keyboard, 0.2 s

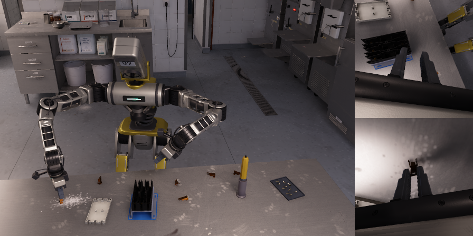R -535 1059 1163, 0 100 0, -50 0 87, 13. L -82 872 1187, -58 77 27, 43 1 90, 26. Base. Camera 1864, 0 49 87, 100 0 0

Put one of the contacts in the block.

R> x4
